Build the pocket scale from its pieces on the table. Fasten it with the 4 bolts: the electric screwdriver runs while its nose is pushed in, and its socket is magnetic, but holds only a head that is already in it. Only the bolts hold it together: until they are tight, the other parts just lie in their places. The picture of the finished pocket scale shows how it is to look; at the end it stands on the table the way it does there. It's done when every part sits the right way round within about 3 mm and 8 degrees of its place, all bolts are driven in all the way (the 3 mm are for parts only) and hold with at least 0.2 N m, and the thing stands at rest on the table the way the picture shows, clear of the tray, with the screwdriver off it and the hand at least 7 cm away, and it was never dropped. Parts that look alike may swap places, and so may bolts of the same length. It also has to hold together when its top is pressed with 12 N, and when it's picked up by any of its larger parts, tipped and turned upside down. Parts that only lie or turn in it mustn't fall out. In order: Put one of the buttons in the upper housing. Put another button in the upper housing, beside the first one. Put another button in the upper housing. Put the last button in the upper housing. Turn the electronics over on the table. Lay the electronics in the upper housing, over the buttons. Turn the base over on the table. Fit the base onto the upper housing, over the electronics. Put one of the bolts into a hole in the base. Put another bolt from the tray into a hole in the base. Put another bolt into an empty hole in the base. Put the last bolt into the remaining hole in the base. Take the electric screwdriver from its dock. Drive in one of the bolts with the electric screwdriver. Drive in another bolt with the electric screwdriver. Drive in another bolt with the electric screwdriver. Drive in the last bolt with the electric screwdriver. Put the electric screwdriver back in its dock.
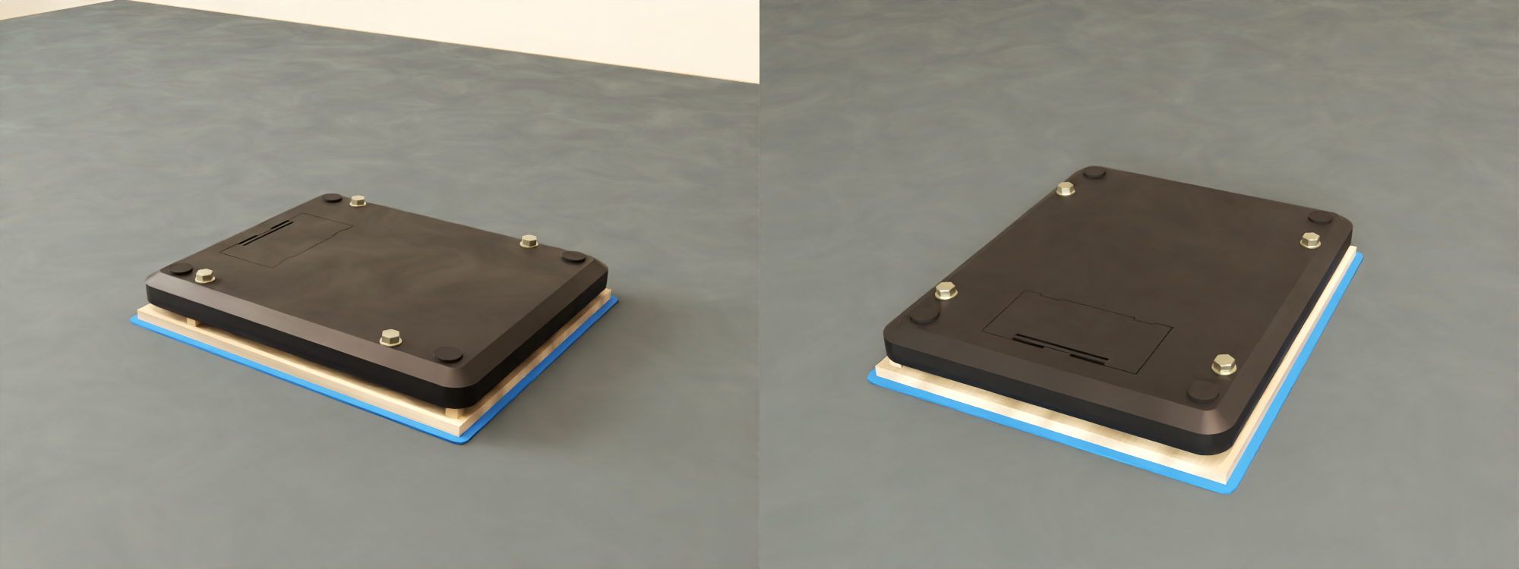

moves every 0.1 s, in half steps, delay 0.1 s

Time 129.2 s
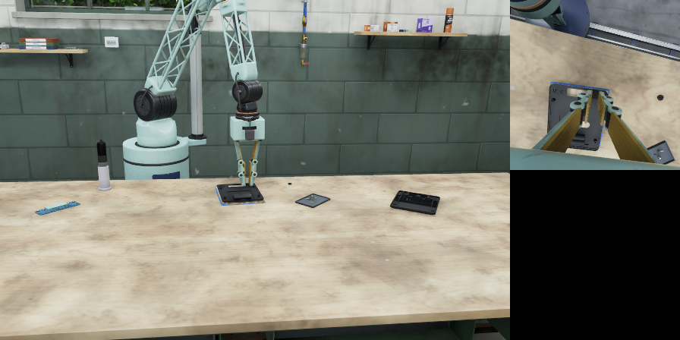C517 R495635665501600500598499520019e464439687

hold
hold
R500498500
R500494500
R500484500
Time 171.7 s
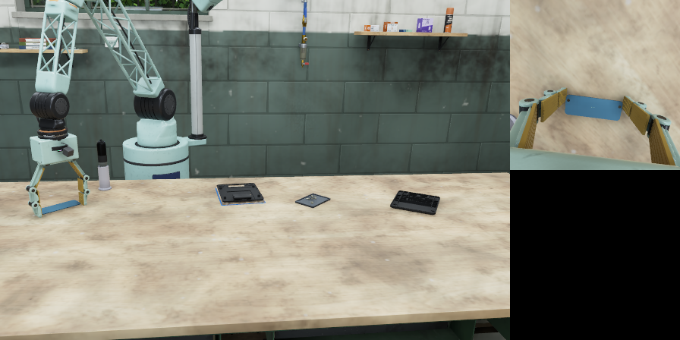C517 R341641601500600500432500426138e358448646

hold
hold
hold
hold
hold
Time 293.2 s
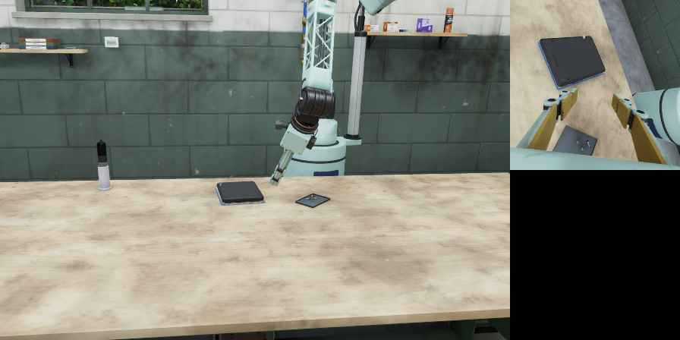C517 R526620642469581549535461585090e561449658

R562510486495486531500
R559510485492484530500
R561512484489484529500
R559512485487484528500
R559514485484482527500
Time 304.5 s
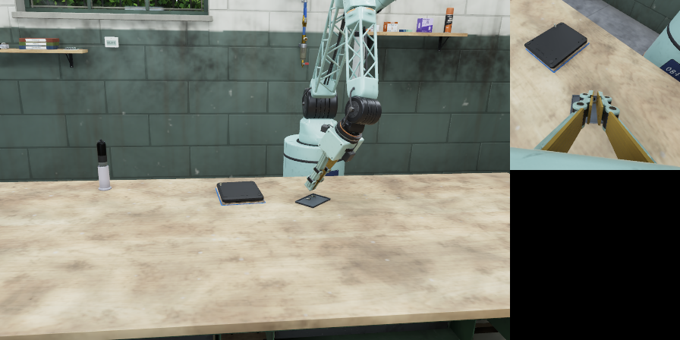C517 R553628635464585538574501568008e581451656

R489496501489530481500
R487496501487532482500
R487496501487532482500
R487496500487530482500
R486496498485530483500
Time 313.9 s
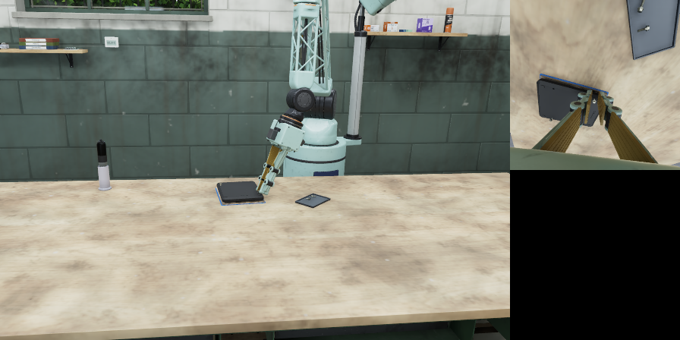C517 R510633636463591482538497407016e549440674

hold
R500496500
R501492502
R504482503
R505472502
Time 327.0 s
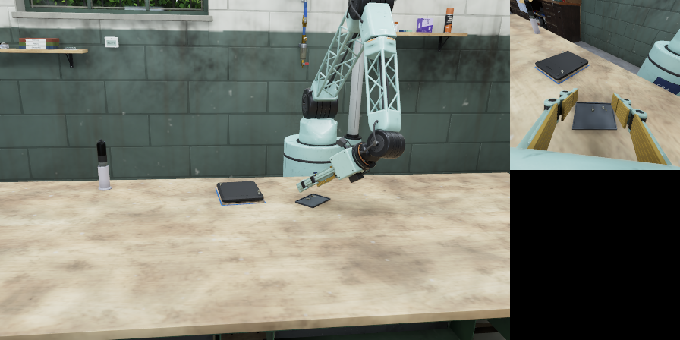C517 R553627631444558560573500568080e593474634

R501512502500498500460
R502516499500496500460
R502518499500496500471
R502518499500496500500
R500518500500496500500
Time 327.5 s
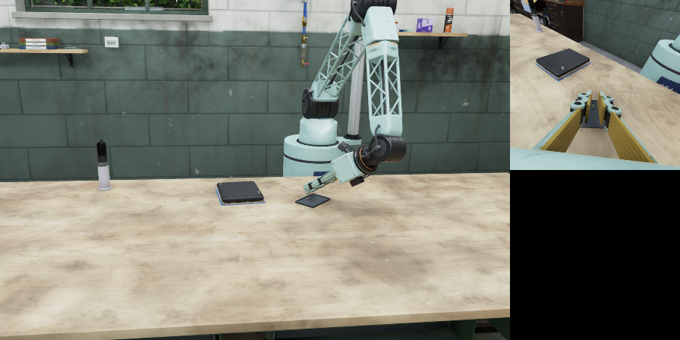C517 R553631631442557558571500570016e594476633

R500516500499496498500
R500514500
R500512500500498500500
R500512500
R500510500
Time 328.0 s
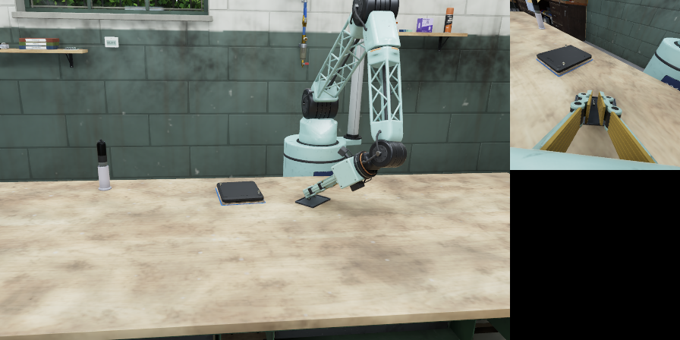C517 R553635631441557557569500572015e596479631

R500510500
R501510497
R499506498
R500502500
R500504500499500498492
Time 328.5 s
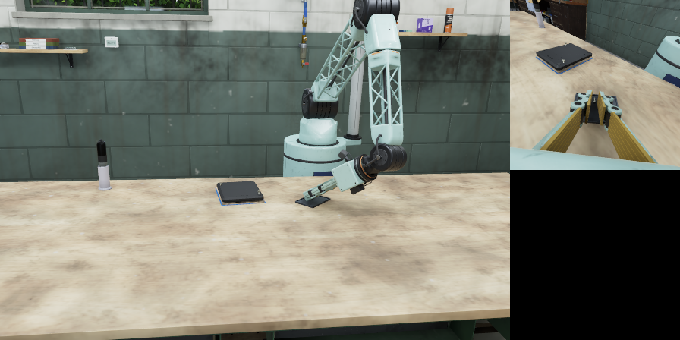C517 R553637631441557557569500572015e596481629

R500504500499500498492
R500504500500500500492
hold
hold
hold
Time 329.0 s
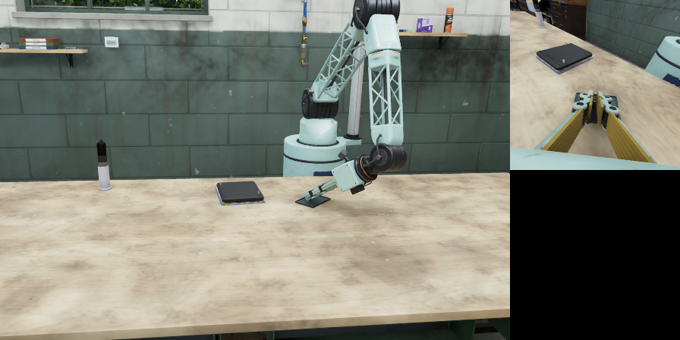C517 R553637631440557557569500572008e596481629

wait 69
R500500500
R501496502
R499488503499500498500
R496476502498502496500
R489468501501504493500
R480468500503504488500
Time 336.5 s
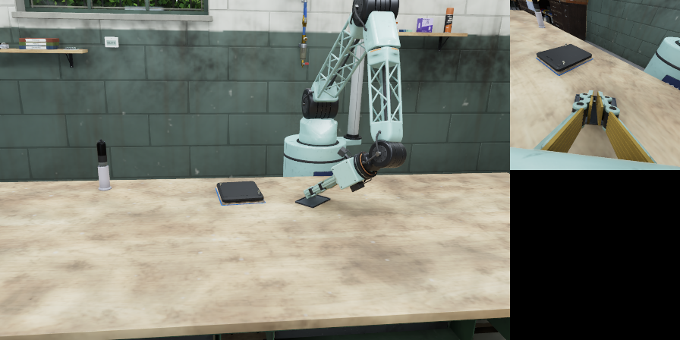C517 R553635631442558557569500572008e595478631

R471472500504506480500
R462478500504508471500
R455484499502510466500
R452488501501510464500
R451488499499508465500
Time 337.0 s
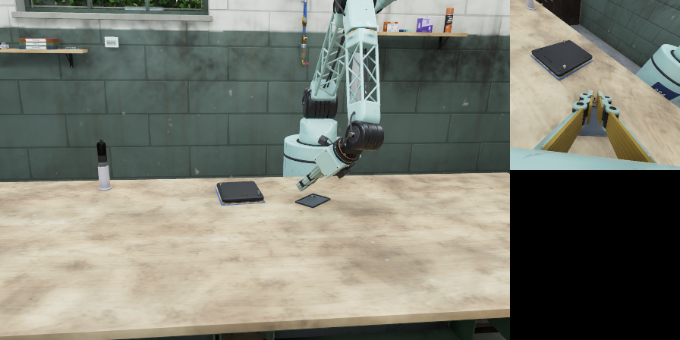C517 R544628631459567561571482568008e578468638

R450488497496506464500
R448490498492504464500
R445492500490504465500
R443492500488502466500
R442490499486500467500
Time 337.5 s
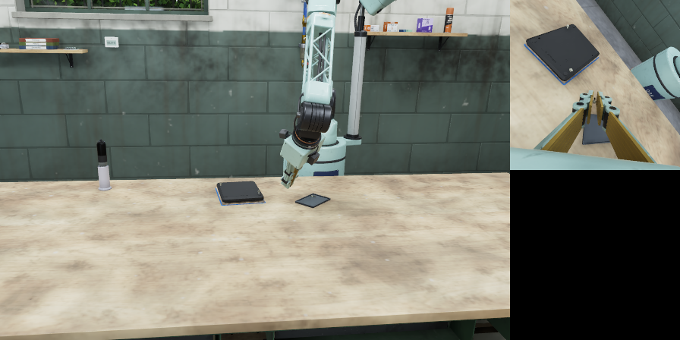C517 R530625631487579560565461566008e554461647

R445490500485500467500
R444492498481498469500
R444494498477496471500
R442494499476496472500
R439498498475494474500
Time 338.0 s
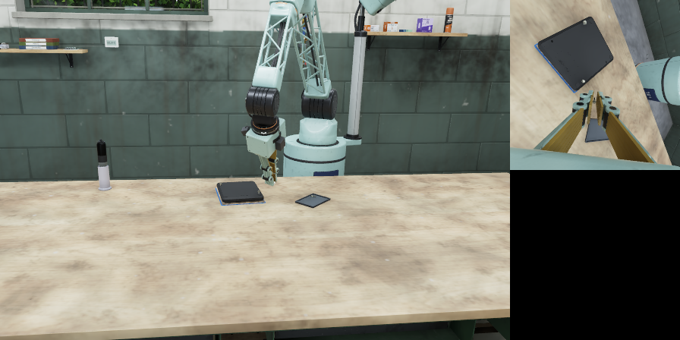C517 R514622630513588546550454573008e532456659

R439498498474494477500
R441498497470492479500
R437498499469490481500
R435500498468490484500
R435502498467490487500
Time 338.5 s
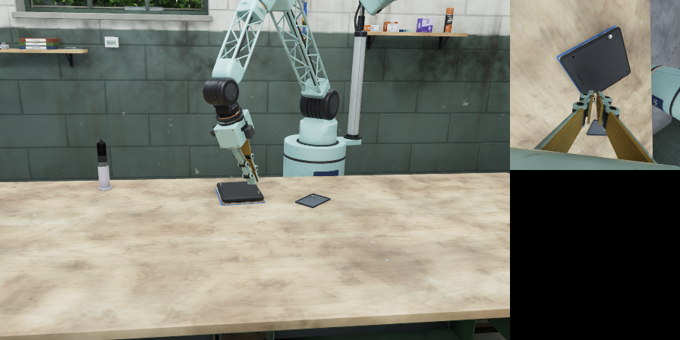C517 R498622630531592525534465587008e514454671

R433504498466490489500
R433506498465488492500
R432510497465488497500
R441514497469490499500
R453518498476492500500
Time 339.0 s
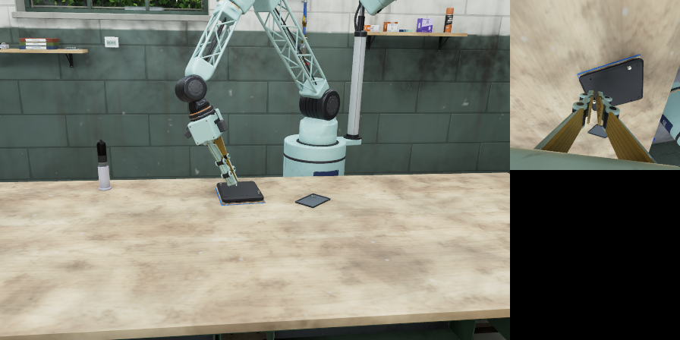C517 R479623629540592500521491597008e499455682

R467522500483494501500
R480522500488496503500
R491518500
R497512499
hold
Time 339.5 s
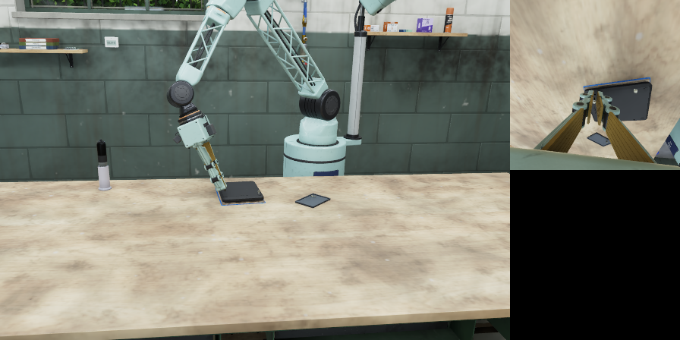C517 R471628629540591489515505599008e491458686

hold
hold
hold
hold
hold
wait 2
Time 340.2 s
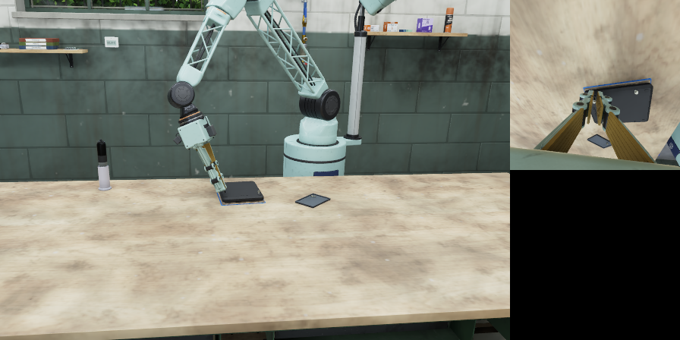C517 R471629629539591489515505599008e491458685

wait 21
R500502500
R498504501
R496508502
R498508501
R500508500
R503506501
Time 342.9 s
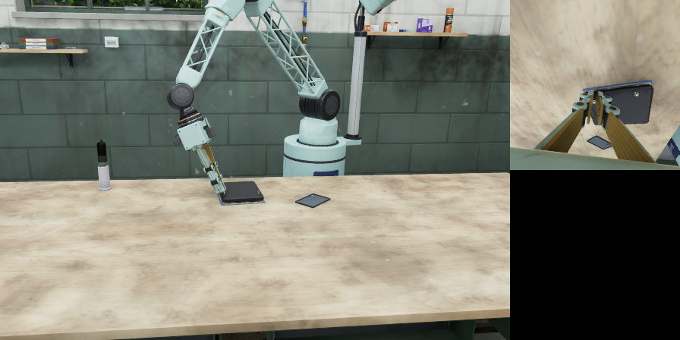C517 R470631629539591489515505599008e490459685

R503504501
R504504498
hold
R502504499
R502506499
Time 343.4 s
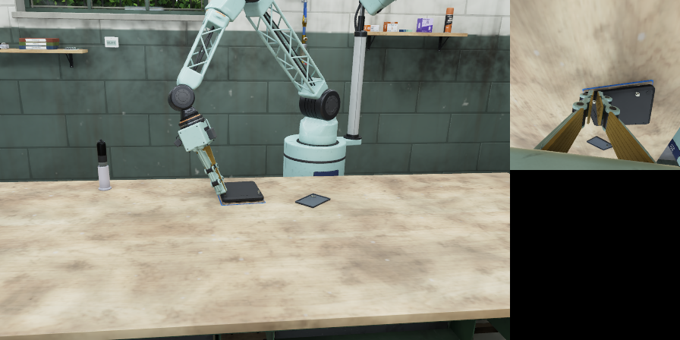C517 R471632629539591489515505599008e490459684

R500508500
hold
R500508500
hold
hold
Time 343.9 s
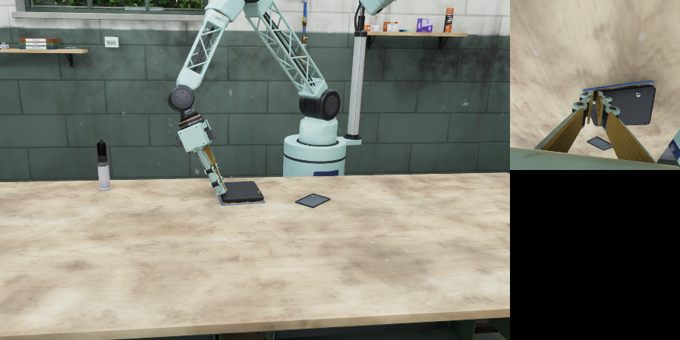C517 R471632629540591489515505599008e489460684

hold
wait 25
R500500500
R500496500
R497496499
R496498500
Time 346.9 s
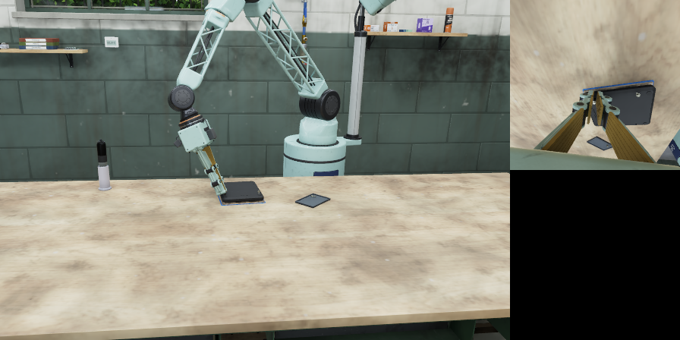C517 R471632629539591489515505599008e490459684

R497502499
R502502499
R504502498
R503502501
R502504499
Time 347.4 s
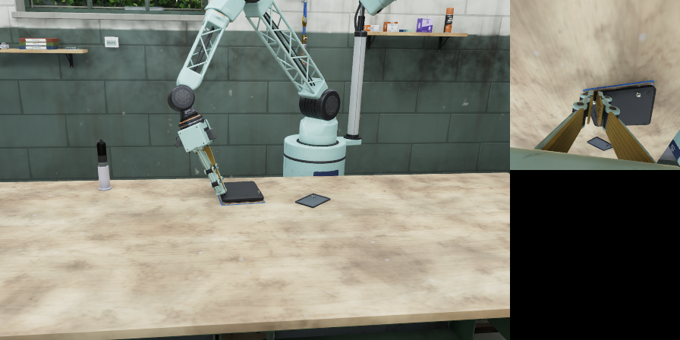C517 R471632628539591489515505599008e490459684

R502504499
R500506500
R500508500
hold
hold
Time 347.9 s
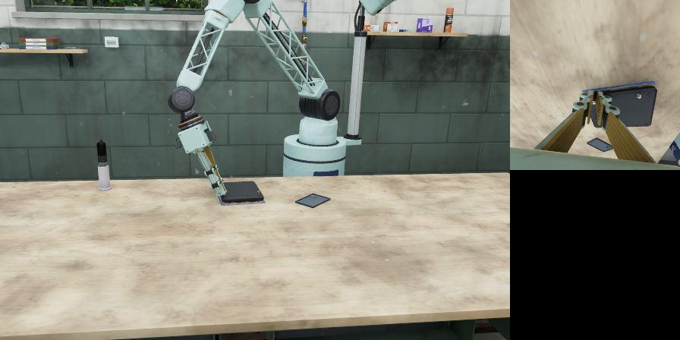C517 R471633628539591489515505599008e489460684

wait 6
R500502500500500500508
hold
hold
hold
hold
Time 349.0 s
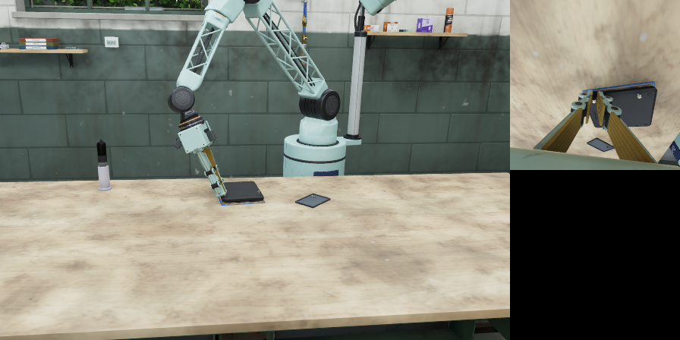C517 R471633628539591489515505599016e489460683

hold
hold
R500498500
R498490501
R497480504
R495470504
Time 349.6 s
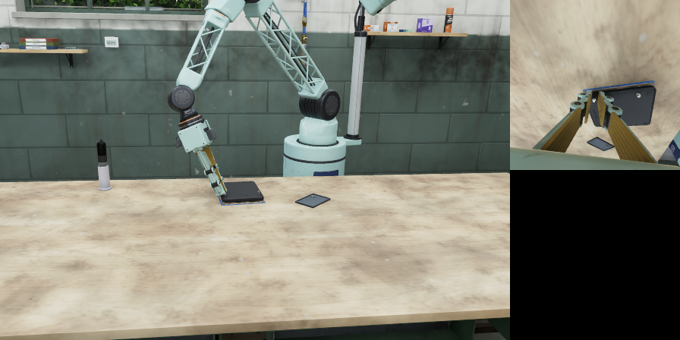C517 R470632628539591489515505599016e490460684

R495466503
R494464501
R494472501
R496482500
R497492499
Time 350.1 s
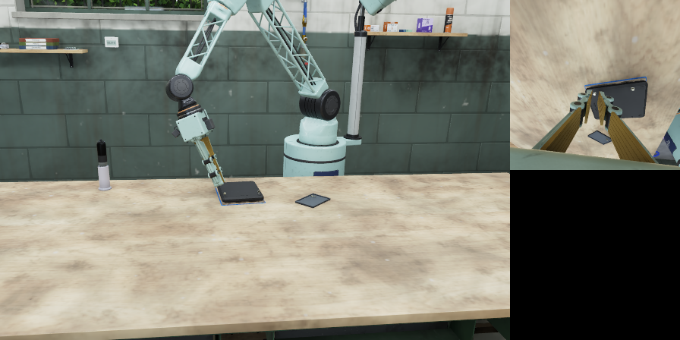C517 R469623629539591489515506599016e493455688

hold
hold
hold
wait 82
R500500500500502500500
R504498500502504499500
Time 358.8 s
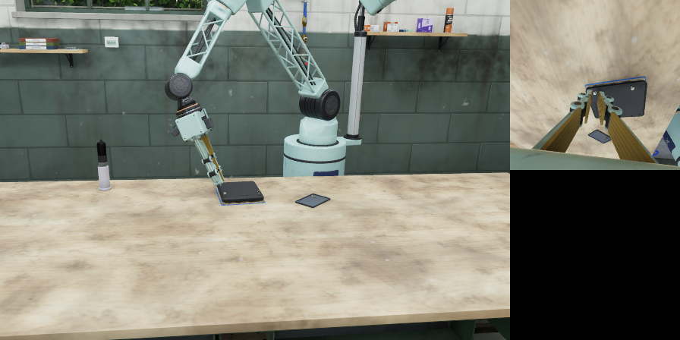C517 R469622629539591489516505599016e493455688

R509496500504508498540
R515492499506514495540
R522488499510520493540
R530486497512526492540
R534484497515528491540
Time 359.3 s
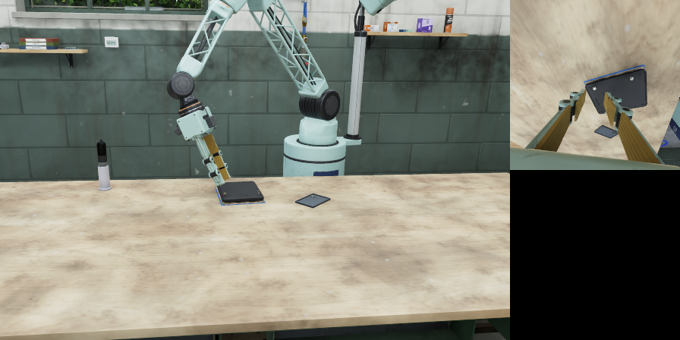C517 R473620629541591489529498596056e494454688

R535482499517530490527
R535484499516530488500
R533486500515530489500
R533490500516528488500
R534490502518528487500
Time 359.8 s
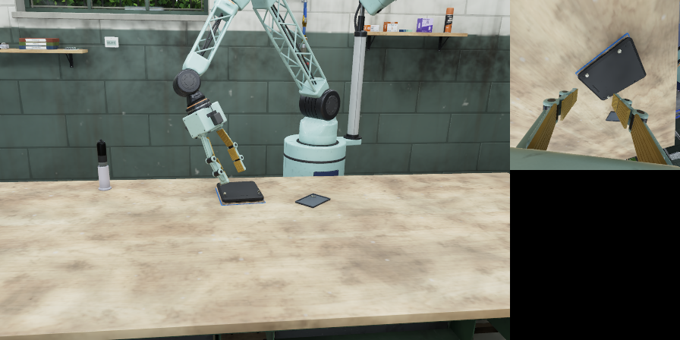C517 R482616628546588490554481582090e498451688

R534490502519528489500
R534490502519528489500
R534492502519528489500
R534496502519526489500
R534496502519526489500
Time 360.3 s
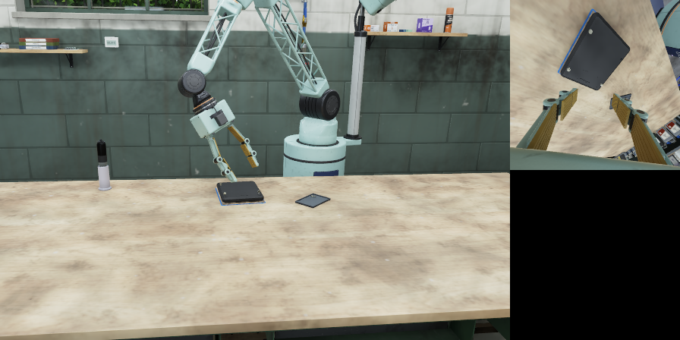C517 R492614629552585492571462559090e501450687

R534496502521526488500
R535496503521526488500
R537498503521524488500
R535498503522524490500
R535500503524524489500
